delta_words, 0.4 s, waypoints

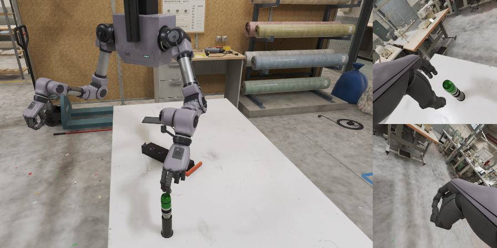R -732 623 1153, 0 100 0, -44 0 -90, 0, tips 16 41 108, 21 50 109, 5 44 70, -11 40 62, -27 38 56. L -43 584 711, -3 100 4, 29 -2 96, 62, tips 15 -8 124, 24 -85 125, 5 -85 125, -11 -40 66, -27 -37 60. Base. Camera 831, 1 45 89, 100 -2 0

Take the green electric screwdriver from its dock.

R right 0 open 1t501501499i500499499m500500500r500500500l500500500 L right 12 away 5 tipright 2t500500500i500500500m500500499l500500500 B500500500
